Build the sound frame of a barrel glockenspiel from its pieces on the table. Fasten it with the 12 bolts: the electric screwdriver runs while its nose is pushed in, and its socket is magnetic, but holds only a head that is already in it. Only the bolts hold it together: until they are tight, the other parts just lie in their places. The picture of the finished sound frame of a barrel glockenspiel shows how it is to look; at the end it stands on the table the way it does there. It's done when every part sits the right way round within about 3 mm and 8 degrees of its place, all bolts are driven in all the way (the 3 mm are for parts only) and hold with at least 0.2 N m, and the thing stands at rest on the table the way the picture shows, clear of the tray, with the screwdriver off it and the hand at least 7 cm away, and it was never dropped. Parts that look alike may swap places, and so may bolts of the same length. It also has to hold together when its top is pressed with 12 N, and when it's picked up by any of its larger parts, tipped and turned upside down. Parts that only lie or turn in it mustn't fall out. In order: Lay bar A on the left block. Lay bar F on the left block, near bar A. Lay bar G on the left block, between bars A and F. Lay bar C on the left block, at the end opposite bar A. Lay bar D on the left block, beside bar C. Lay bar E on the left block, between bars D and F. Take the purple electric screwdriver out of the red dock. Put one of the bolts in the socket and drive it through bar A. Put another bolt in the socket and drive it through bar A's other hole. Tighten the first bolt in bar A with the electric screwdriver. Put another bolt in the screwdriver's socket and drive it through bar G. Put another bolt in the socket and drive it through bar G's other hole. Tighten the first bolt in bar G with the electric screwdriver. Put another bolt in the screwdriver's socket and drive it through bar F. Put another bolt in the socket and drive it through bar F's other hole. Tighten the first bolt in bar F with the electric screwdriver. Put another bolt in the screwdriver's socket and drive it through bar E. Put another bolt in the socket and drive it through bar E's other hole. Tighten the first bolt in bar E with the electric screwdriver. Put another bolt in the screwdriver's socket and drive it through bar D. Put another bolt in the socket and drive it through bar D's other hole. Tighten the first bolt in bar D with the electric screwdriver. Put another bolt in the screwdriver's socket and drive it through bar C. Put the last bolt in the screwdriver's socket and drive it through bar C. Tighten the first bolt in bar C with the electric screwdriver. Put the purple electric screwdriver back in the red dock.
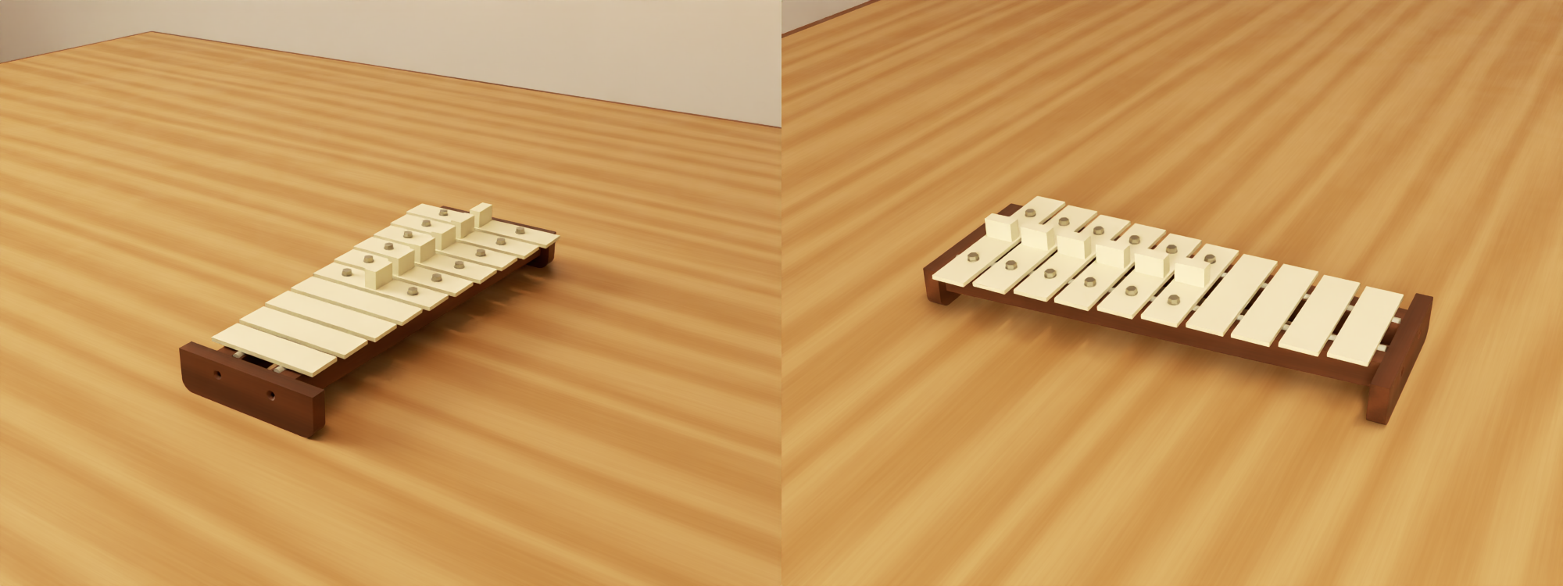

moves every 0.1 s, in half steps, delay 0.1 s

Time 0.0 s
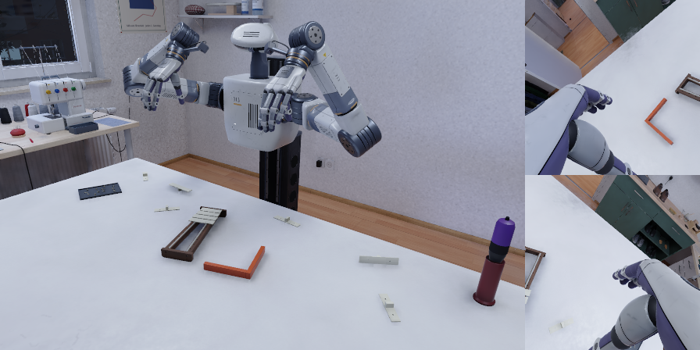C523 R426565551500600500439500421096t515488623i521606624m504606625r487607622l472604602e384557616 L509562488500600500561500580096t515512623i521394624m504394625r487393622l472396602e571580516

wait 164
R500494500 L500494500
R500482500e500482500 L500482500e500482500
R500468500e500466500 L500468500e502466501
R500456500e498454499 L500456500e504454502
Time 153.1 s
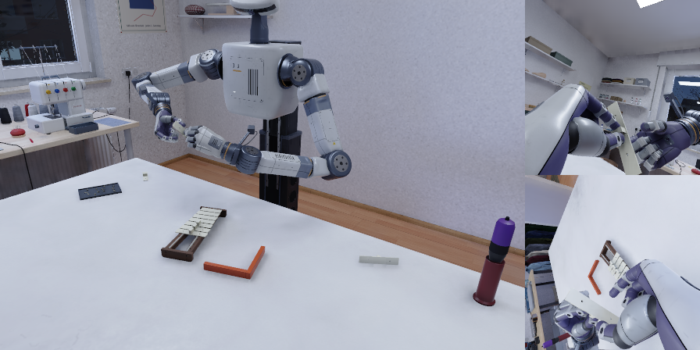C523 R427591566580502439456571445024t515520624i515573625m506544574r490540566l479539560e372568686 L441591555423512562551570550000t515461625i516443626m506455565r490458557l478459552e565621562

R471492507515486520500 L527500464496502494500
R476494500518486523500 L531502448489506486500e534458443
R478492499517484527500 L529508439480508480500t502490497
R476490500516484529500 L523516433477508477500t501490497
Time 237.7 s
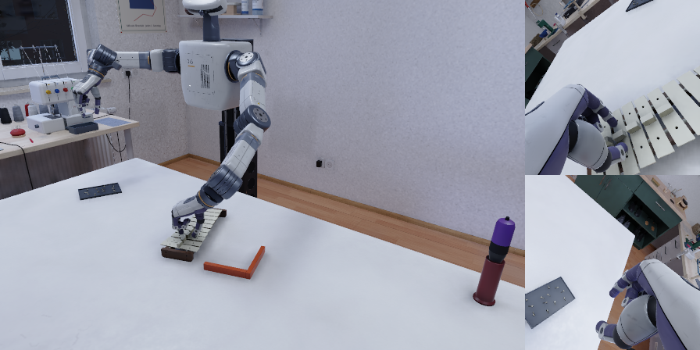C523 R339585609500600500439500421024t515520624i515573625m506544574r490540566l479539560e317547703 L446646493489599505596512476014t515475625i515436625m507457574r490460566l479462559e493582556

Lr500501501
hold
Lt499502501
hold
hold
Lt499502500
hold
hold
hold
Lt499501500
hold
hold
hold
Lt498501500
hold
hold
hold
hold
hold
hold
hold
hold
hold
hold
hold
Lt498500500
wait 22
Lt499500500
hold
hold
hold
hold
Lt499501501
hold
hold
hold
Lt499501500
hold
hold
hold
Lt499501499
hold
hold
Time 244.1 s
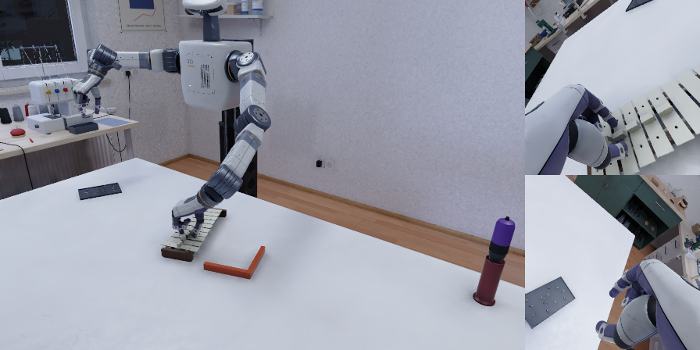C523 R339585609500600500439500421024t515520624i515573625m506544574r490540566l479539560e317547703 L446646493489599505596512476013t515474624i515436625m507457574r490460566l479462559e493582556

hold
L500498500
L499482502
L501460503t500499501
L502434505t500496500e556496503
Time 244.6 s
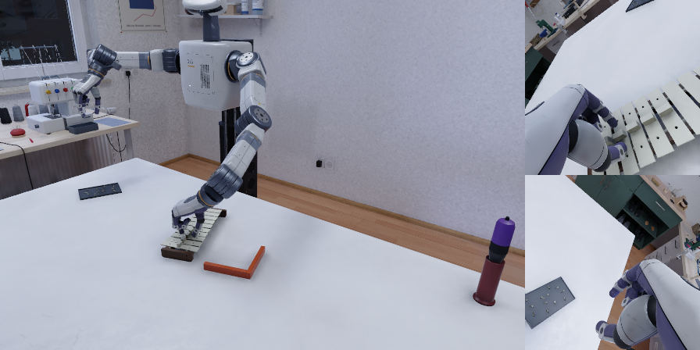C523 R339585608500600500439500421024t515520624i515573625m506544574r490540566l479539560e317547703 L446644493489599506596512476014t514475624i515436625m507457574r490460566l479462559e497583557

L503418512500498500500t501495500
L503406523499498497500
L503400534499496497500
L501398542499496497500
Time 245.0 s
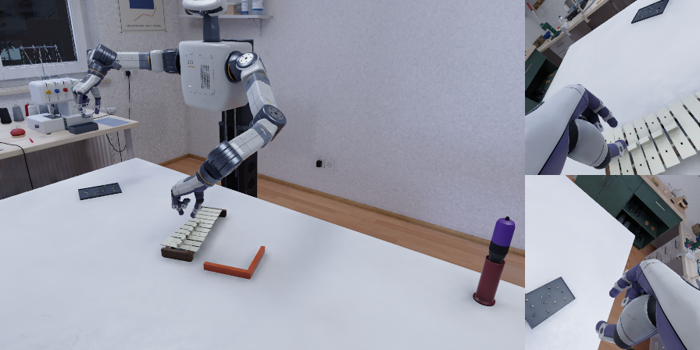C523 R339585608500600500439500421024t515520624i515573625m506544574r490540566l479539560e317547703 L447626497490599504597510477009t515471624i515436625m507457574r490460566l479462559e512581558

L502402549499496497500
L502406555500496496500
L503414563500496496500e556468512
L504420570500496496500
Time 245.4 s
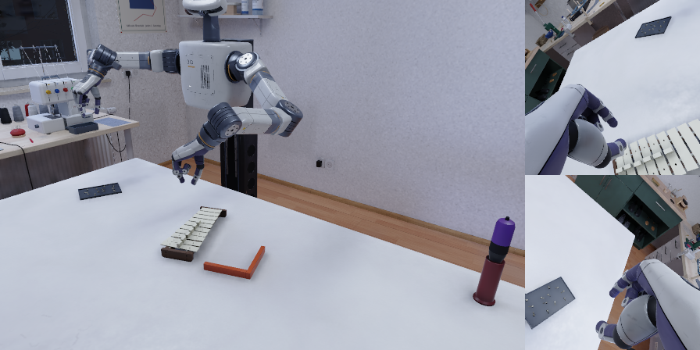C523 R339585608500600500439500421024t515520624i515573625m506544574r490540566l479539560e317547703 L447605508493600503598507480009t515470624i515436625m507457574r490460566l479462559e524576560

L508428571500494496500
L509442569500494496500
L507454560500496496500
L505464548500496496500
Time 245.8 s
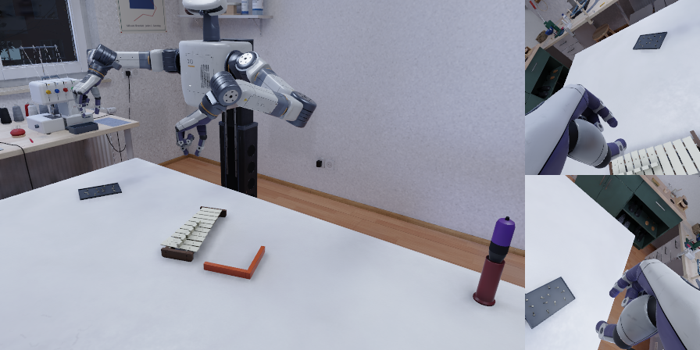C523 R339585609500600500439500421024t515520624i515573625m506544574r490540566l479539560e317547703 L449591523497600501599503484009t515470624i515436625m507457574r490460566l479462559e534569563

L504474537
L501482527499498497500
L501490518499498497500
L500496509
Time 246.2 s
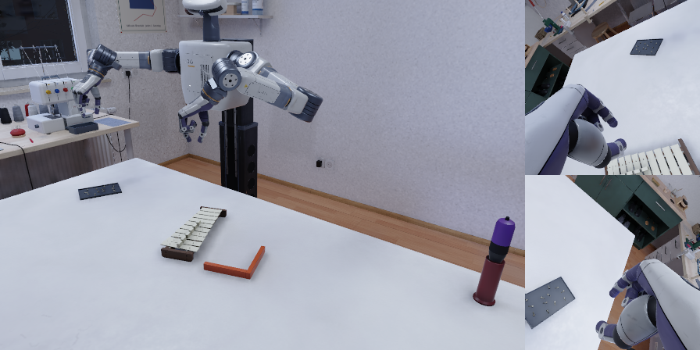C523 R339585608500600500439500421024t515520624i515573625m506544574r490540566l479539560e317547703 L449586530500600500599500486009t515470624i515436625m507457574r490460566l479462559e537567565

L498498504
hold
hold
hold
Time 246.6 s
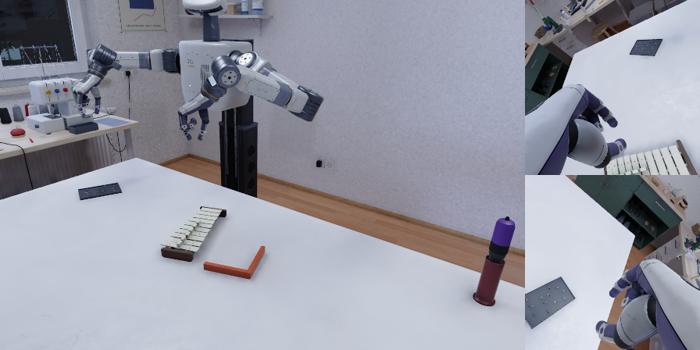C523 R339585608500600500439500421024t515520624i515573625m506544574r490540566l479539560e317547703 L449585531500600500599500487009t515470624i515436625m507457574r490460566l479462559e537567565

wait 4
B500503500
B500508500
B500513500
B500518500
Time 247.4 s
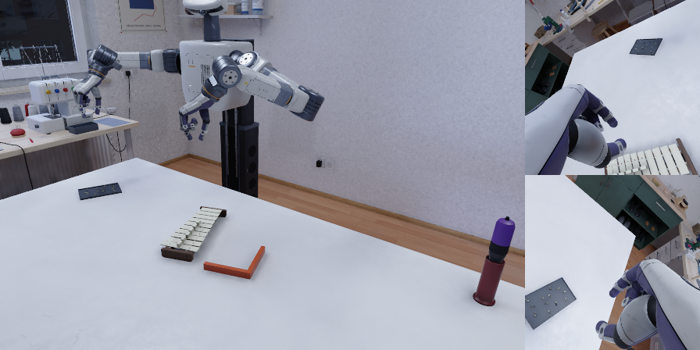C523 R341585607500600500439500421024t515520624i515573625m506544574r490540566l479539560e319547701 L451585529500600500599500487009t515470624i515436625m507457574r490460566l479462559e539567563

B500524500
B500530500
B500534500
B500538500
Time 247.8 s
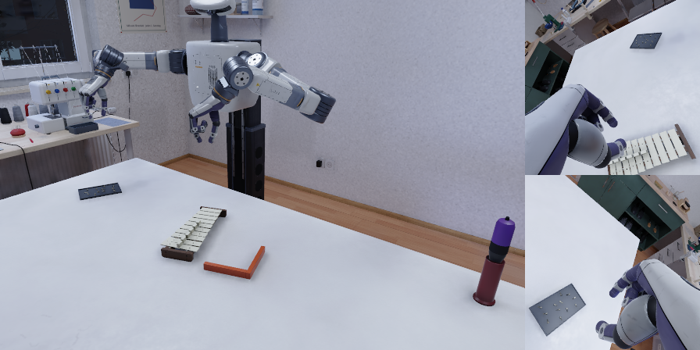C523 R351585599500600500439500421024t515520624i515573625m506544574r490540566l479539560e329547694 L461585522500600500599500487009t515470624i515436625m507457574r490460566l479462559e549567555

B500543500
B500548500
B500552500
B500555500
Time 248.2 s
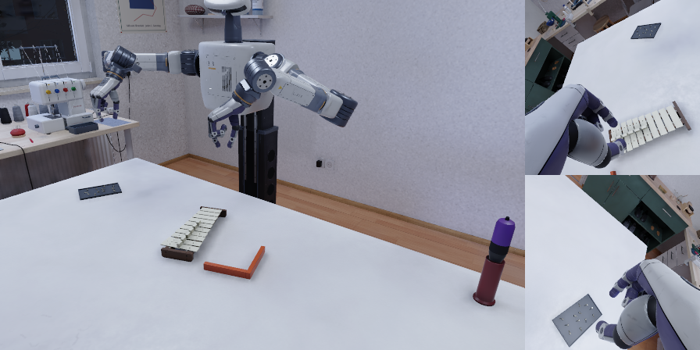C523 R367585587500600500439500421024t515520624i515573625m506544574r490540566l479539560e345547681 L478585509500600500599500487009t515470624i515436625m507457574r490460566l479462559e565567543

B501559500
B501562500
L501502498 B500564499
B500566499
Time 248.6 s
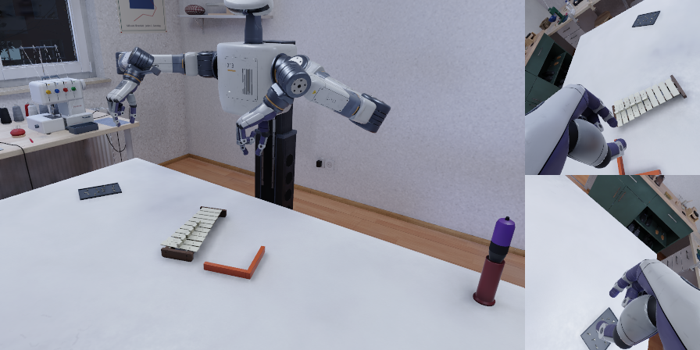C523 R389585570500600500439500421024t515520624i515573625m506544574r490540566l479539560e367547665 L499585493500600500599500487009t515470624i515436625m507457574r490460566l479462559e587567526

B500569500
B500571500
B500573500
B500574500
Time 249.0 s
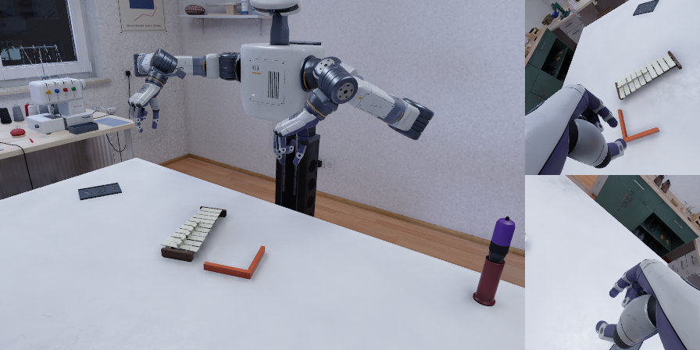C523 R413585552500600500439500421024t515520624i515573625m506544574r490540566l479539560e391547646 L523585474500600500599500487009t515470624i515436625m507457574r490460566l479462559e611567507

B501574500
B501573500
B500573500
B500574500
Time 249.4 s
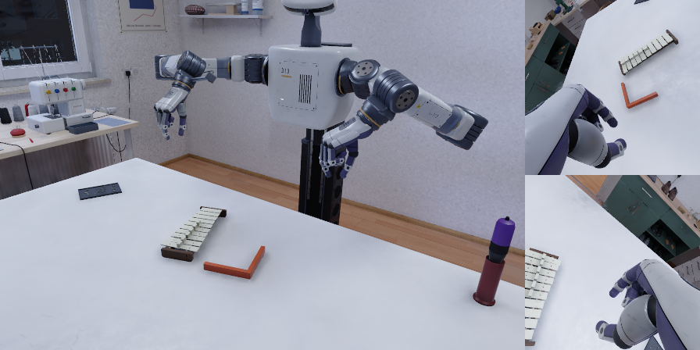C523 R439585532500600500439500421024t515520624i515573625m506544574r490540566l479539560e417547626 L549585454500600500599500487009t515470624i515436625m507457574r490460566l479462559e637567487

B500572500
B500570500
B500568500
B500567500
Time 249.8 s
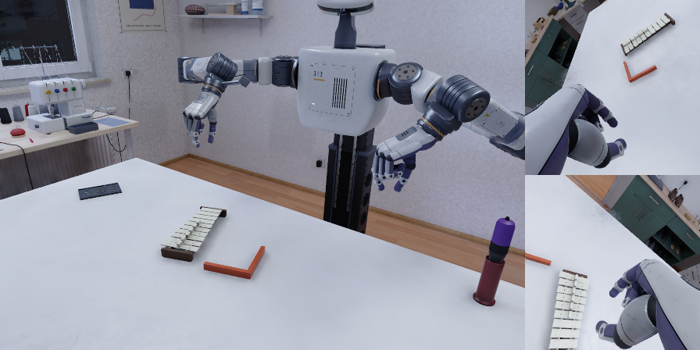C523 R464585513500600500439500421024t515520624i515573625m506544574r490540566l479539560e442547607 L574585435500600500599500487009t515470624i515436625m507457574r490460566l479462559e662567469

B500564499
B500561499
B501557500
B500554500
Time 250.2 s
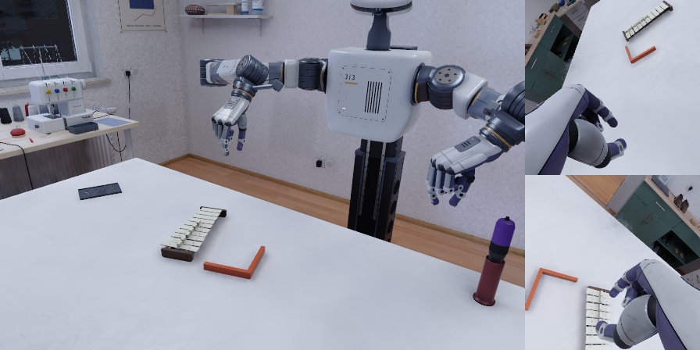C523 R485585496500600500439500421024t515520624i515573625m506544574r490540566l479539560e463547591 L595585419500600500599500487009t515470624i515436625m507457574r490460566l479462559e683567452

B499550500
B500546500
B501542500
B501537500
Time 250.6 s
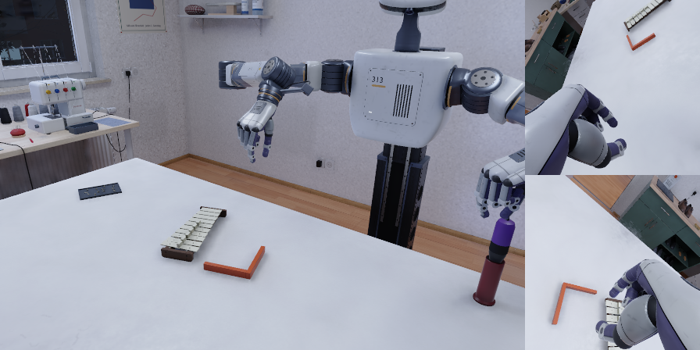C523 R502585484500600500439500421024t515520624i515573625m506544574r490540566l479539560e479547578 L612585406500600500599500486009t515470624i515436625m507457574r490460566l479462559e699567439

B500532500
B499527500
B500522500
B501516500
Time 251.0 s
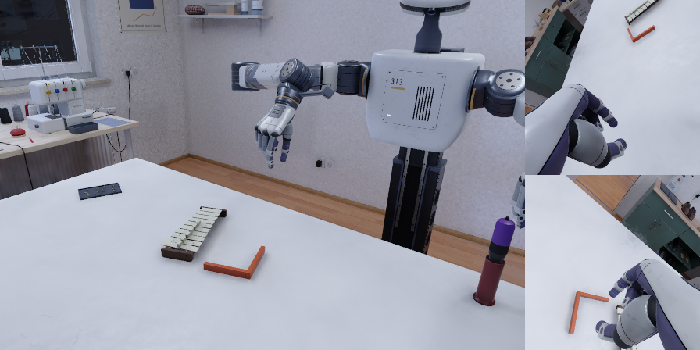C523 R511585476500600500439500421024t515520624i515573625m506544574r490540566l479539560e489547571 L622585399500600500599500486009t515470624i515436625m507457574r490460566l479462559e709567432

B500512500
B499506500
hold
hold
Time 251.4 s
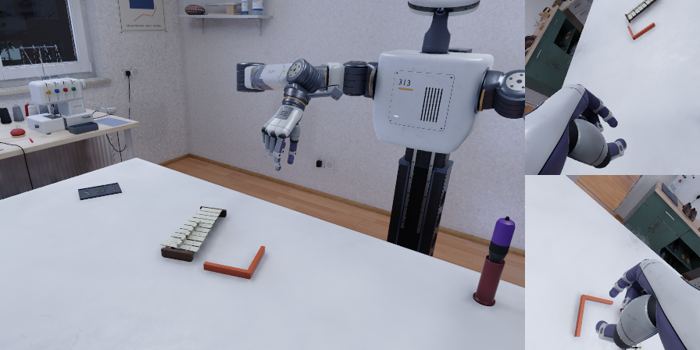C523 R514585474500600500439500421024t515520624i515573625m506544574r490540566l479539560e492547569 L624586397500600500599500486009t515470624i515436625m507457574r490460566l479462559e712567430

hold
hold
hold
hold
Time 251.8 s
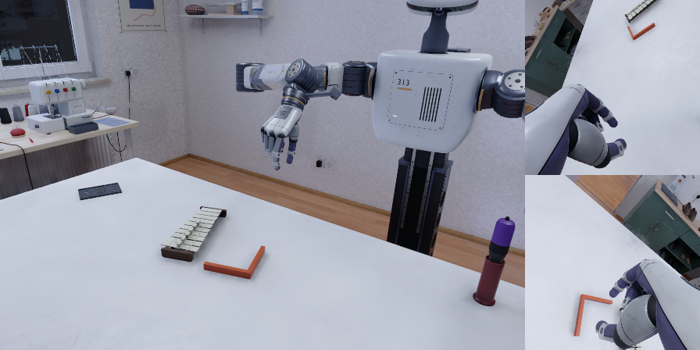C523 R513585474500600500439500421024t515520624i515573625m506544574r490540566l479539560e492547569 L624586397500600500599500486009t515470624i515436625m507457574r490460566l479462559e711567430

hold
hold
hold
hold
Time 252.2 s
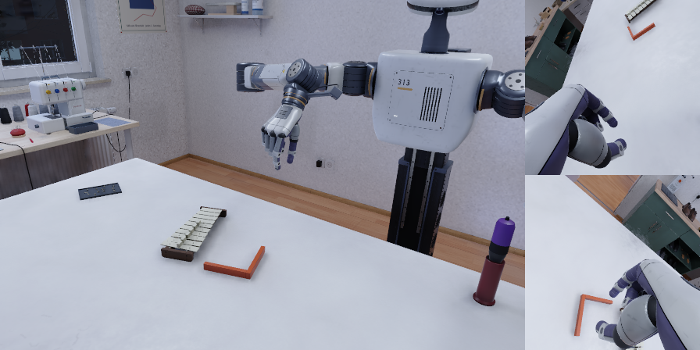C523 R513585475500600500439500421024t515520624i515573625m506544574r490540566l479539560e492547569 L624585397500600500599500486009t515470624i515436625m507457574r490460566l479462559e711567430

hold
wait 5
Lt500502501i500497501m500500501
Lt499511502i500487502m499499513
Lt499526502i503472502m498488534
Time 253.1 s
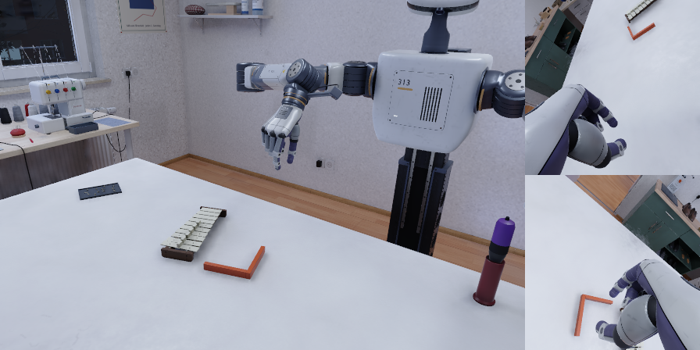C523 R514585475500600500439500421024t515520624i515573625m506544574r490540566l479539560e492547569 L624585397500600500599500486011t515471624i515434626m507457575r490460566l479462559e711567430

Lt500533500i507466499m497455547
Lt501531498i504472497m498442538
Lt501520496i506484496m502454517
Lm503476501
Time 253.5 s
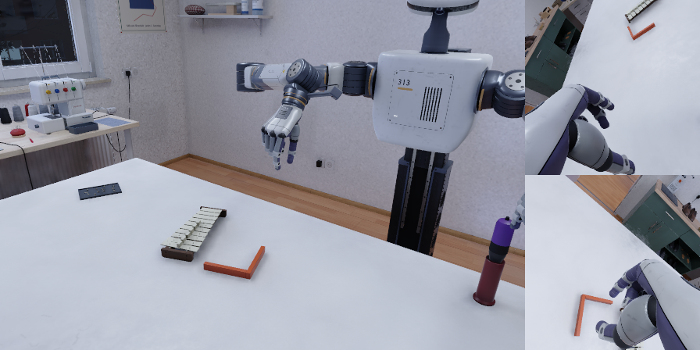C523 R513585475500600500439500421024t515520624i515573625m506544574r490540566l479539560e492547569 L624585397500600500599500486087t515506625i520398625m504411626r490460566l479462559e711567430

Lm502489499
Li501497499
hold
Lt500494502i500501500m500504500
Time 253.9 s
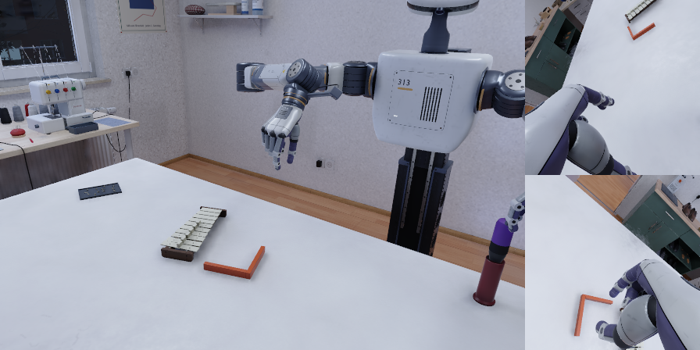C523 R513585475500600500439500421024t515520624i515573625m506544574r490540566l479539560e492547569 L624585397500600500599500486096t515512623i523397625m506394625r490460566l479462559e711567430

L500492504500502500500t500482502i500511500m500512500
L502482510500506500500m500512500
L505478519500514500500m500512500
L509482530499522497500t500491499i500508499m500512500
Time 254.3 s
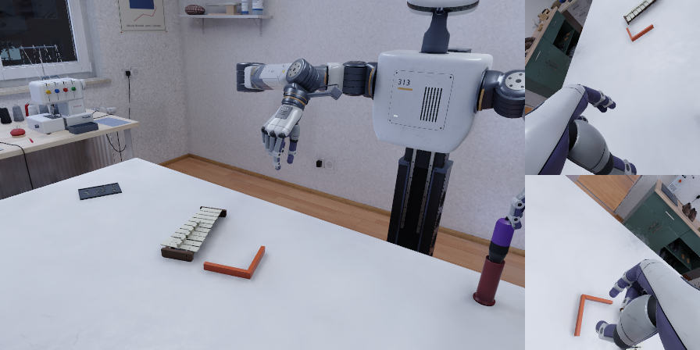C523 R513585475500600500439500421024t515520624i515573625m506544574r490540566l479539560e492547569 L624583398500600500599500483075t515496625i523408626m506405625r490460566l479462559e711566430

L512488542499528497500t500496500i500512500m500512500
L516492553501532498500t500495500i500512500m500511500
L520498559501532498500t500495500i500505500m500505500
L520500563499532497500t500497500i500502500m500503500
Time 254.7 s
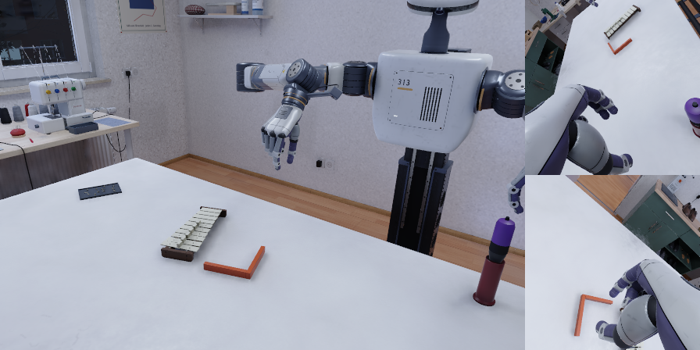C523 R513585475500600500439500421024t515520624i515573625m506544574r490540566l479539560e492547569 L627581408501600499593499463056t515490625i523420625m506419625r490460566l479462559e713565431

L519506565499532497500t500497500
L518512564501534498500i500502500m500502500l500499500
L517516560501532498500t500494499i500504499m500504499r500499498l500499498
L516518559499532497500t500494499r500500497l501500497
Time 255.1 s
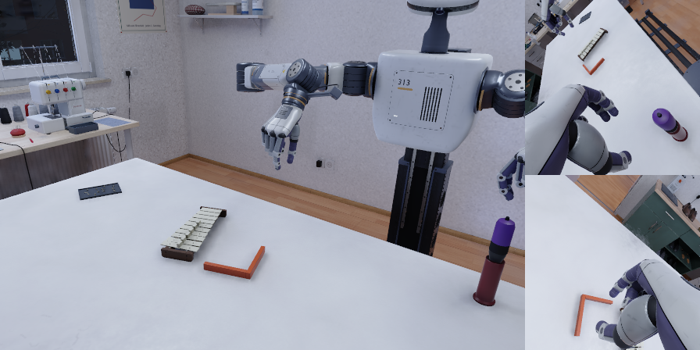C523 R513585475500600500439500421024t515520624i515573625m506544574r490540566l479539560e492547569 L631582422502600498581497441051t515486625i523421625m506421625r490460566l479461559e717564434

L512518551499530497500t499500500i500499500m500499500r500500501l500500501
L510518542501526498500l500500502
L507516529501520498500t500504501r500500502l500500502
L505514518501516498500l500500501
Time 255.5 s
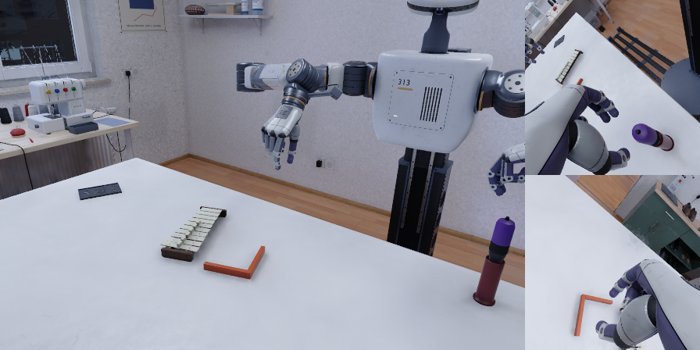C523 R513585475500600500439500421024t515520624i515573625m506544574r490540566l479539560e492547569 L634586432503600496567495426049t515485624i523421625m506421625r490460566l479461559e719564435

L501514512500512500500
L500510504500508500500
L499506502
L500504500
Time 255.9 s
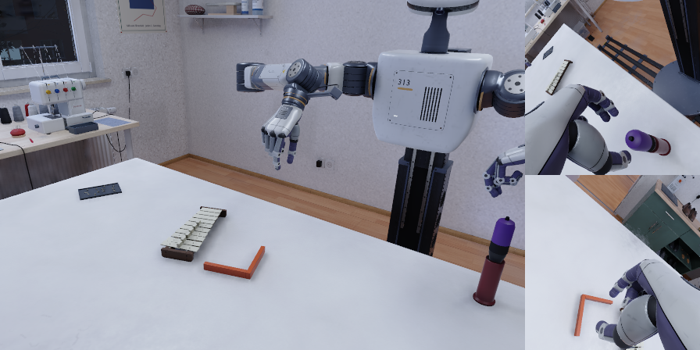C523 R513585475500600500439500421024t515520624i515573625m506544574r490540566l479539560e492547569 L634589434503600496561495421051t515486625i523421625m506421625r490460566l479461560e718565434

hold
hold
L500500500
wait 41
L500504500
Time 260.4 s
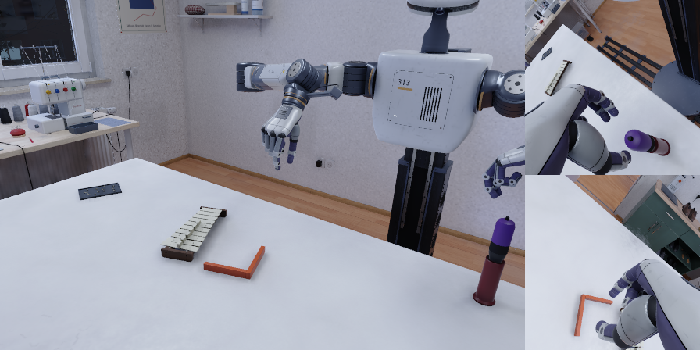C523 R513585475500600500439500421024t515520624i515573625m506544574r490540566l479539560e492547569 L634589434503600496561495421051t515486625i523421625m506421625r490460566l479461560e718565434

L499512497
L497524497
L497534497
L499540497
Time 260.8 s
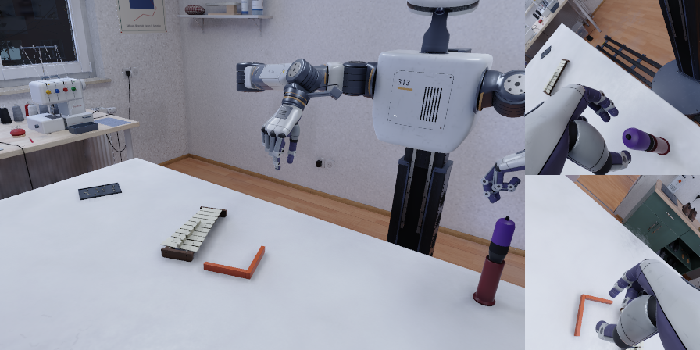C523 R513585475500600500439500421024t515520624i515573625m506544574r490540566l479539560e492547569 L633594434504600496561495421051t515486625i523421625m506421625r490460566l479461560e718566435

L502546496
L503550497
L503552499
L500548500
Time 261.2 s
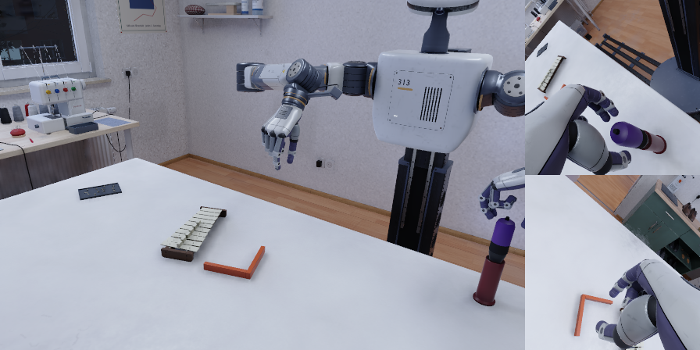C523 R514585475500600500439500421024t515520624i515573625m506544574r490540566l479539560e492547569 L634604433504600496561495421051t515486625i523421625m506421625r490460566l479461560e720567437

L497544501
L497536501
L498526499
L500520500
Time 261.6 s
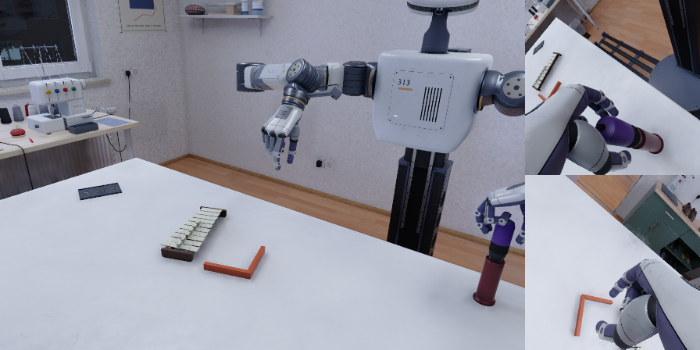C523 R513585475500600500439500421024t515520624i515573625m506544574r490540566l479539560e492547569 L634612433504600496561495421051t515486625i523421625m506421625r490460566l479461560e720570438

L500514500
L499508502
hold
hold
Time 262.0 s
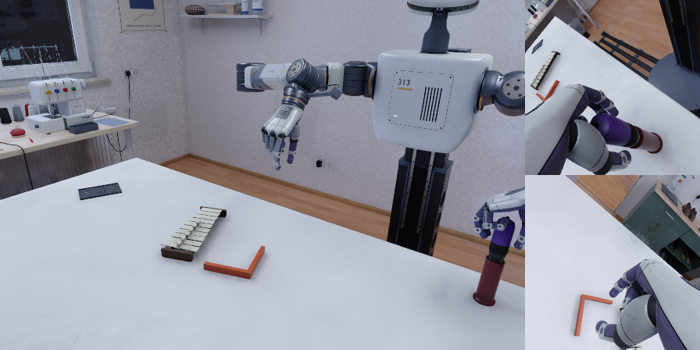C523 R513585475500600500439500421024t515520624i515573625m506544574r490540566l479539560e492547569 L633614433503600496561495421051t515486625i523421625m506421625r490460566l479461560e720570438

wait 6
L500502500
L500506500498500499500
L500510500
L500512500
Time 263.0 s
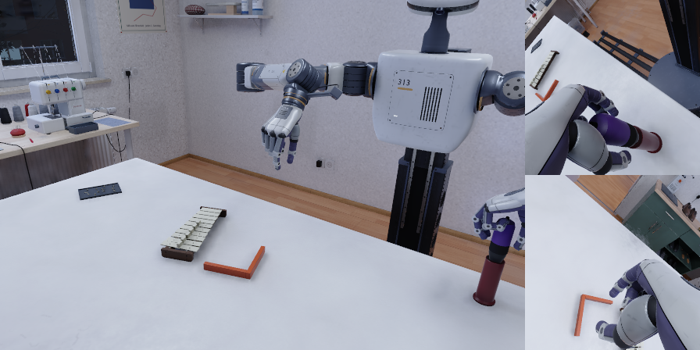C523 R513585475500600500439500421024t515520624i515573625m506544574r490540566l479539560e492547569 L634616433504600495561494421051t515486625i523421625m506421625r490460566l479461560e720570438

L500512500
L500510500
L500510500
L499510502
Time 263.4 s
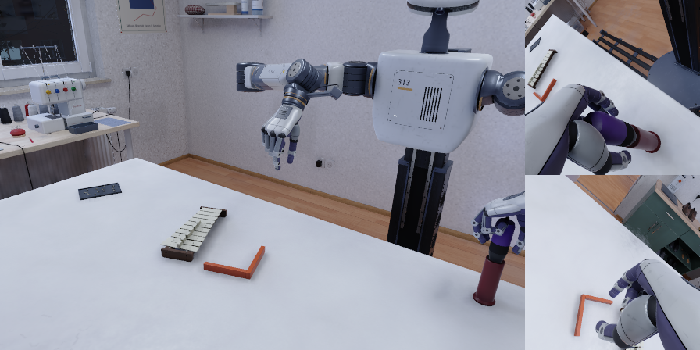C523 R513585475500600500439500421024t515520624i515573625m506544574r490540566l479539560e492547569 L634618433504600495561494421051t515486625i523421625m506421625r490460566l479461560e720571439

L499510502
L500510500e501496498
L500510500
L498508499
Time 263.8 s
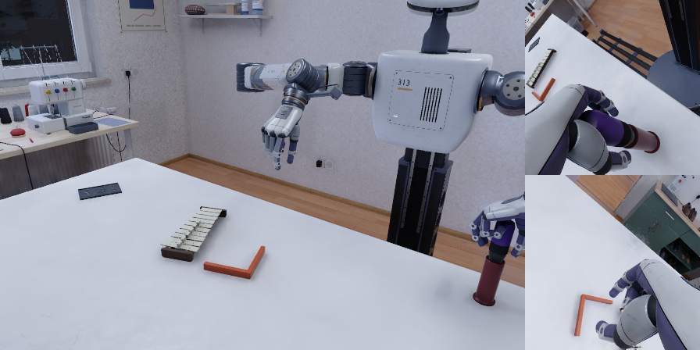C523 R513585475500600500439500421024t515520624i515573625m506544574r490540566l479539560e492547569 L634620434504600495561494421051t515486625i523421625m506421625r490460566l479461560e721571438

L498508499
L500506500
L500504500
L500504500
